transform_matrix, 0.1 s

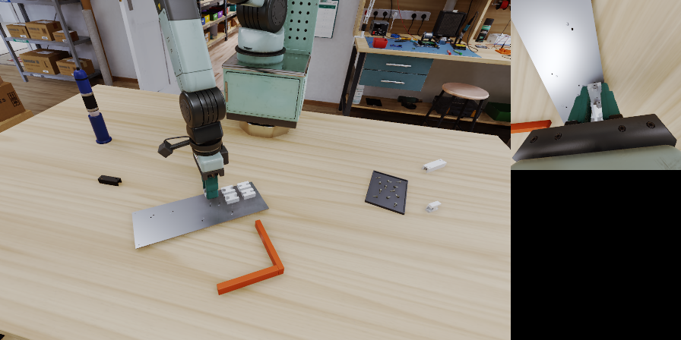R 433 -52 793, 0 0 -100, -80 -60 0, 22. Camera 897 161 1247, -77 -16 -61, -23 97 3
matrix: 0.598 -0.801 -0.002 0.433 -0.801 -0.598 -0.003 -0.052 0.002 0.003 -1.000 0.793; gripper: 0.022

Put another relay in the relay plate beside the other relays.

matrix: 0.598 -0.801 -0.001 0.433 -0.801 -0.598 -0.003 -0.051 0.001 0.003 -1.000 0.788; gripper: 0.010
